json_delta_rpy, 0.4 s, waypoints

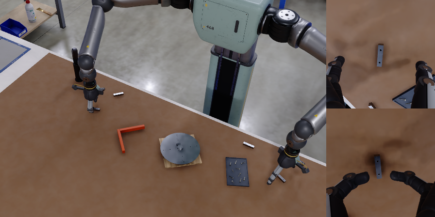R 460 -490 32, -9 -4 -99, -93 -35 10, 34, tips 0 -28 130, 23 103 129, 0 23 131, -23 102 129. L 386 453 43, -1 0 -100, 90 -43 -1, 126, tips 0 76 145, 23 -103 129, 0 -74 147, -23 -102 129. Base. Camera 1501 451 1477, -60 -32 -73, -49 87 2

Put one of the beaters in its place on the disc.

{"right": {"position": {"x": -0.1, "y": 0.3, "z": -1.8}, "grip": 0.22, "thumb": {"thumb_x": 0.0, "thumb_y": 5.8, "thumb_z": -1.1}, "index": {"index_x": 0.0, "index_y": 0.3, "index_z": -0.3}, "middle": {"middle_x": 0.0, "middle_y": -3.0, "middle_z": 0.0}, "ring": {"ring_x": 0.0, "ring_y": 0.0, "ring_z": 0.1}}, "left": {"position": {"x": 0.2, "y": 0.1, "z": -0.1}, "thumb": {"thumb_x": 0.0, "thumb_y": -0.2, "thumb_z": 0.1}, "index": {"index_x": 0.0, "index_y": -0.1, "index_z": -0.1}, "middle": {"middle_x": 0.0, "middle_y": 0.7, "middle_z": 0.7}, "ring": {"ring_x": 0.0, "ring_y": 0.3, "ring_z": 0.5}}}
